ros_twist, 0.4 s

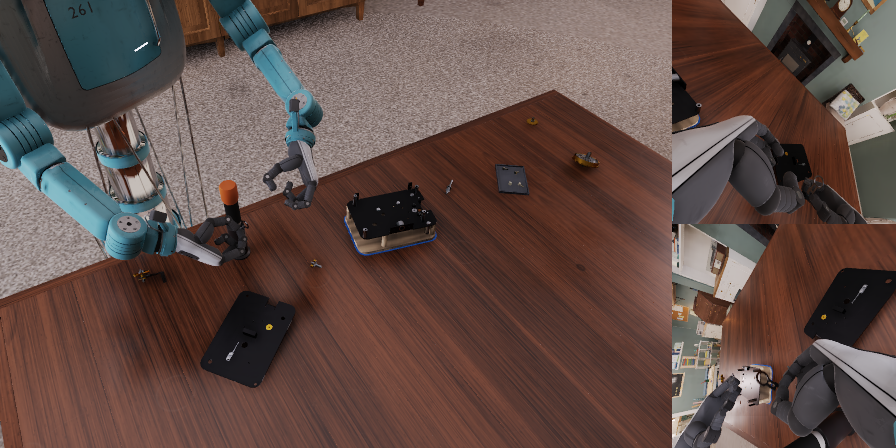R 487 -50 922, 15 99 4, 70 -7 -71, 0, tips 18 39 106, 19 51 108, 6 45 63. L 515 26 962, -9 -97 -23, -87 -3 48, 16, tips 17 -25 107, 17 -69 108, 6 -43 74. Base. Camera 1089 -525 1698, -42 55 -72, 79 61 0

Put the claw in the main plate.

right_twist: {linear: {x: 0.007, y: 0.094, z: 0.015}, angular: {x: 0.20, y: 0.13, z: -0.12}}
right_gripper: {position: 0.000}
right_thumb: {thumb_x: 0.000, thumb_y: 0.000, thumb_z: 0.000}
right_index: {index_x: 0.000, index_y: 0.000, index_z: 0.000}
right_middle: {middle_x: 0.000, middle_y: 0.000, middle_z: 0.000}
left_twist: {linear: {x: 0.000, y: 0.000, z: 0.000}, angular: {x: 0.00, y: 0.00, z: 0.00}}
left_gripper: {position: 0.016}
left_thumb: {thumb_x: 0.000, thumb_y: 0.000, thumb_z: 0.000}
left_index: {index_x: 0.000, index_y: 0.000, index_z: 0.000}
left_middle: {middle_x: 0.000, middle_y: 0.000, middle_z: 0.000}
cmd_vel: {linear: {x: 0.000, y: 0.000}, angular: {z: 0.000}}
